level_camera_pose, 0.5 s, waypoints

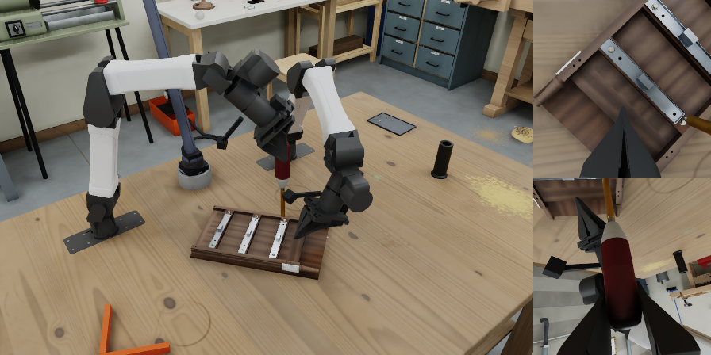R 28 548 872, 71 70 -3, 3 1 100, 35. L 63 740 808, -39 91 -15, -35 0 94, 0. Camera 782, -1 58 82, 100 2 0
R507637468571570497503501600035 L516685452461591485465500594000

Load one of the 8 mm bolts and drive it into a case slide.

R507638467571570497503500600030 L516687452462591485465501594000
